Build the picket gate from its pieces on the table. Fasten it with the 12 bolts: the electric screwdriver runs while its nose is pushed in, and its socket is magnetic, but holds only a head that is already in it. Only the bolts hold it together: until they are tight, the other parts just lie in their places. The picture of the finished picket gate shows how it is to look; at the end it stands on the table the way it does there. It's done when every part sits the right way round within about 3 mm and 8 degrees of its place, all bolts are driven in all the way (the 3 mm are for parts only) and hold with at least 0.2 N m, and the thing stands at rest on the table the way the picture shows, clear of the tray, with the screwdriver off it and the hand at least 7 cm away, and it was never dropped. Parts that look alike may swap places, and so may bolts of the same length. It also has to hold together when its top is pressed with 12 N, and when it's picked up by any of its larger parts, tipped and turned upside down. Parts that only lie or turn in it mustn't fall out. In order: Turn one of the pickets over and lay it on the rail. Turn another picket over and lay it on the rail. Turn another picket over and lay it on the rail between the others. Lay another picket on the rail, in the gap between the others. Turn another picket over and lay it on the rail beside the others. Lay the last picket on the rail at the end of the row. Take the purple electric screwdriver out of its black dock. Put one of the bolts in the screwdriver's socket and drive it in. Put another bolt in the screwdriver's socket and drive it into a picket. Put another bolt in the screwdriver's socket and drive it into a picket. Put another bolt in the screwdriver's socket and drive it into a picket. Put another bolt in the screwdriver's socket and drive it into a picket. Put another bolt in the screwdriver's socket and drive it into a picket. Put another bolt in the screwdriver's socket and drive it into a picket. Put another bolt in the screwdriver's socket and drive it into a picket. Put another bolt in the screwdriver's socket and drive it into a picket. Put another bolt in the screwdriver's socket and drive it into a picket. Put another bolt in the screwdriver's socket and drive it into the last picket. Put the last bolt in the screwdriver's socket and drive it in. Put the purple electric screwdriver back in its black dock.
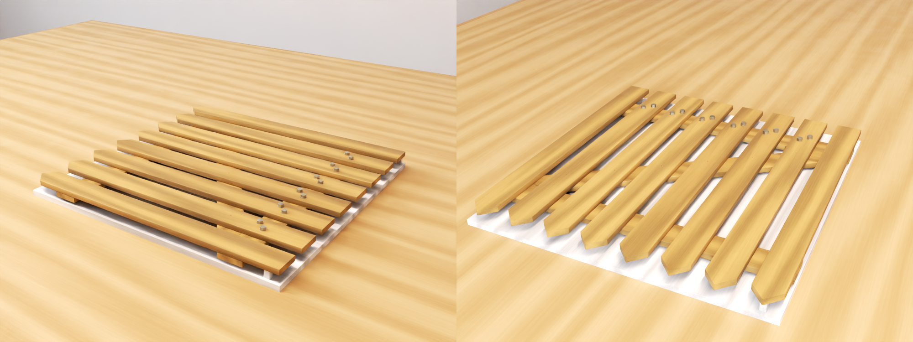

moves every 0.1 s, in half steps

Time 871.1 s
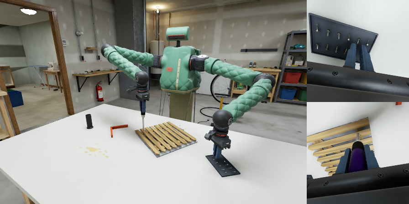C518 R485593477500600500456500590030e412495572 L585632411500600501474499597010e682545488

hold
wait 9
R499498504 L500498502
R501500504 L500502502
R503502505 L498504502
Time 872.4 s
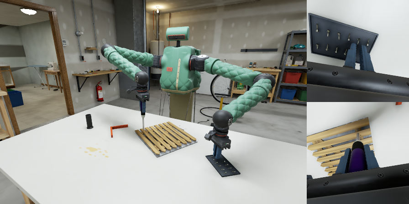C518 R485593477500600500456500590030e412495572 L585632411500600501474499597010e682545488

R503504505 L498506502498500500500
R501504504 L498506502
L500508502
R499498504 L500506502500502500500
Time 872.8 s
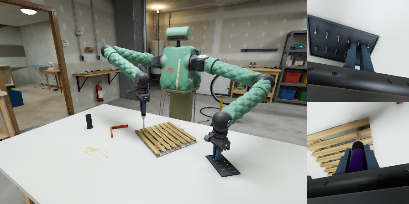C518 R486595477500600500456500590030e412496572 L585634411500600500474500597010e682546488

R499500504 L499506504
R500500502 L499504504
R499496504 L500494502
hold
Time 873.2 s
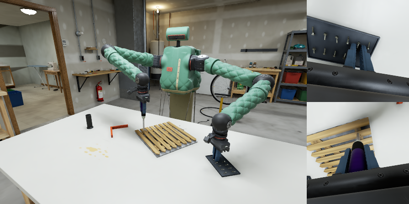C518 R486595477499600500456500590030e412496572 L585636411500600501475499597010e681546488

hold
R500496502
hold
hold
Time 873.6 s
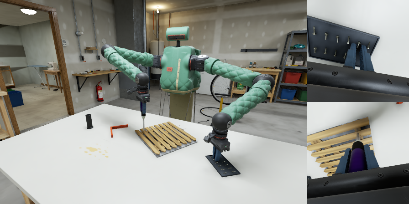C518 R486595477499600500456500590030e412496572 L585635411500600500475499597010e682546488

hold
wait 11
L500500502
L502502502
L501504504
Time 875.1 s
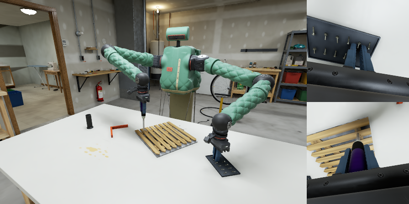C518 R486595477499600500456500590030e412496572 L585636411500600501475499597010e681547488

L499502504
L500500502
hold
L500496502
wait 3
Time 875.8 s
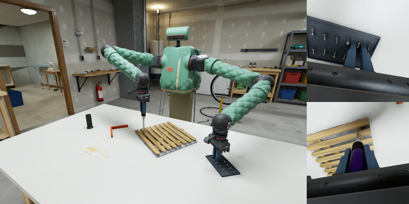C518 R486595477500600500456500590030e412496572 L585636411500600501475499597010e681547488

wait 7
R500494502
R500492502
hold
hold
R501494504
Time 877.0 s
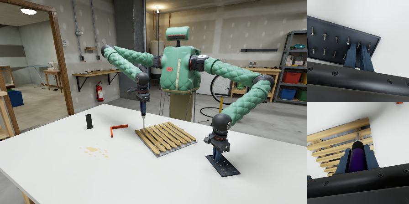C518 R486595477500600500456500590030e412496572 L585636411500600501475499597010e681547488

hold
R500496502
R498500502
R498502502
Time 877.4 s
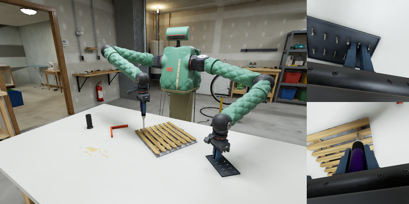C518 R486595477500600500456500590030e412496572 L585636411500600500475499597010e681547488

R499502504
R499496504
hold
hold
hold
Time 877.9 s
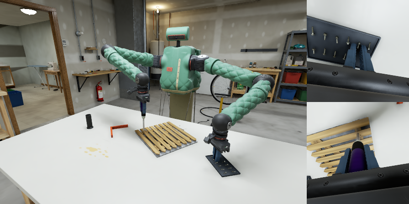C518 R486595477499600500456500590030e412496572 L585636411500600501475499597010e681547488

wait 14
R500494502
R502492502
hold
R500492502
hold
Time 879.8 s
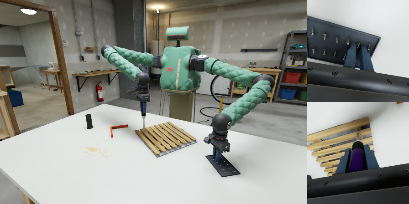C518 R486595477500600500456500590030e412496572 L585636411500600501475499597010e681547488

R499496504
R499498504
R498500502
R498500502
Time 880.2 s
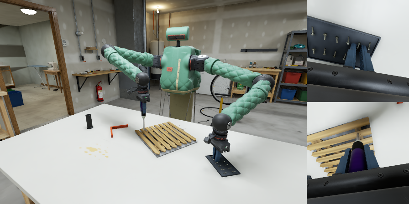C518 R486595477500600500456500590030e412496572 L585636411500600500475499597010e681547488

R499502504
R499496504
hold
hold
hold
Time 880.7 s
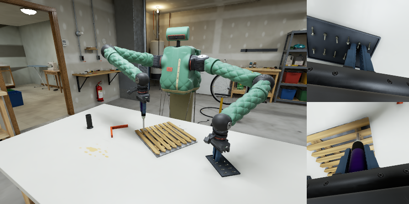C518 R486595477499600500456500590030e412496572 L585636411500600500475499597010e681547488

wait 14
R502494502
hold
R502492502
hold
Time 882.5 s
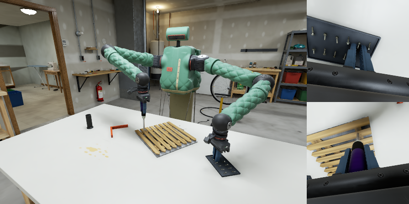C518 R486595477500600500456500590030e412496572 L585636411500600501475499597010e681547488

hold
R497496504
R497498504
R497500504
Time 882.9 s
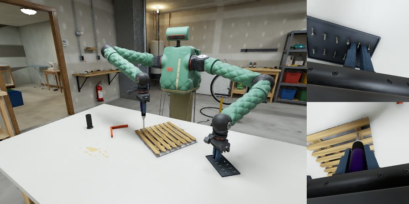C518 R486595477500600500456500590030e412496572 L585636411500600500475499597010e681547488

R500500502
R500500502
R500502502
R500496502
hold
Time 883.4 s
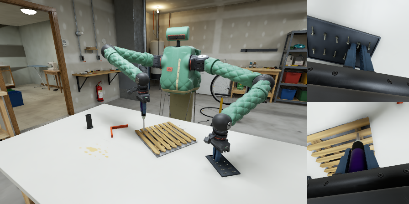C518 R486595477499600500456500590030e412496571 L585636411500600500475499597010e681547488

R499496504
hold
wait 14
R500494502
R500492502
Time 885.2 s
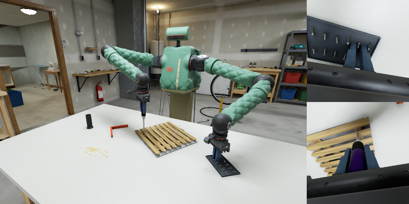C518 R486595477500600500456500590030e412496572 L585636411500600500475499597010e682547488

hold
hold
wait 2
R497496504
R497498504
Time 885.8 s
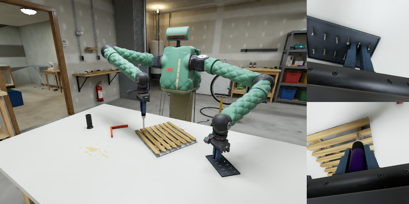C518 R486595477500600500456500590030e412496572 L585636411500600500475499597010e682547488

R497500504
R500502502
R500502502
R499496504
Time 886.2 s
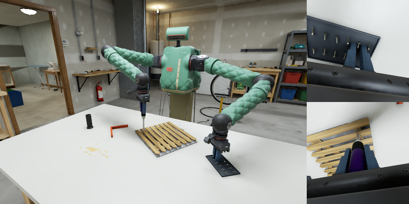C518 R486595477499600500456500590030e412497572 L585636411500600500475499597010e681547488

hold
hold
hold
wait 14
R502494502
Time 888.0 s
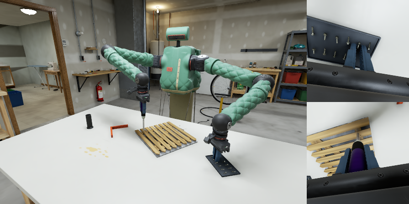C518 R486595477499600500456500590030e412497572 L585636411500600500475499597010e681547488

hold
R502492502
R500492502
hold
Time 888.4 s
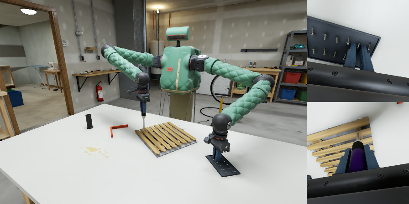C518 R486595477500600500456500590030e412496572 L585636411500600500475499597010e682547488

hold
R500498502
hold
R499500504
R497500504
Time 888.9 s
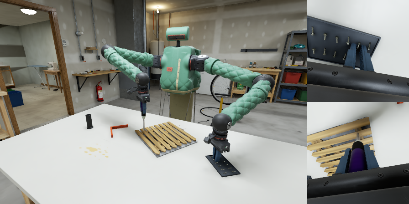C518 R486595477500600500456500590030e412497572 L585636411500600501475499597010e681547488

R498502502
R499496504
hold
hold
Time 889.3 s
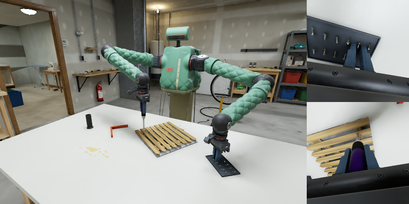C518 R486595477500600500456500590030e412497572 L585636411500600501475499597010e681547488

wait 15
R500494502
R500492502
R500492502
hold
hold
hold
R500498502
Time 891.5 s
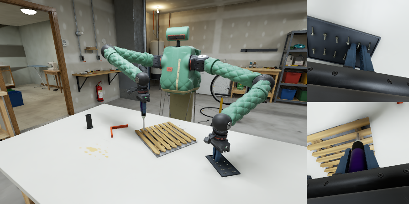C518 R486595477500600500456500590030e412497572 L585636411500600501475499597010e682547488

R498500502
R497500504
R499500504
R499504504
